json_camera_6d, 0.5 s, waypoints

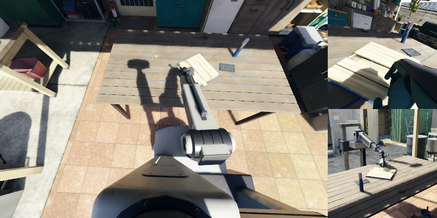R 213 -342 1041, -13 1 99, 86 -49 12, 25, tips 17 18 106, 16 79 105, 6 36 87, -8 31 78, -18 32 71. Base. Camera 884, 0 -36 -93
{"arm": {"position": [0.213, -0.342, 1.041], "rotation": [-0.492, -0.869, -0.057, 0.861, -0.495, 0.115], "gripper": 0.025, "thumb": [0.017, 0.018, 0.106], "index": [0.016, 0.079, 0.105], "middle": [0.006, 0.036, 0.087], "ring": [-0.008, 0.031, 0.078], "little": [-0.018, 0.032, 0.071]}, "base": [0.000, 0.000, 0.000]}

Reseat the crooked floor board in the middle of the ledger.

{"arm": {"position": [0.237, -0.331, 1.028], "rotation": [-0.496, -0.868, -0.017, 0.860, -0.494, 0.124], "gripper": 0.018, "thumb": [0.017, 0.023, 0.104], "index": [0.016, 0.072, 0.105], "middle": [0.006, 0.036, 0.087], "ring": [-0.008, 0.031, 0.077], "little": [-0.018, 0.032, 0.070]}, "base": [0.000, 0.000, 0.000]}
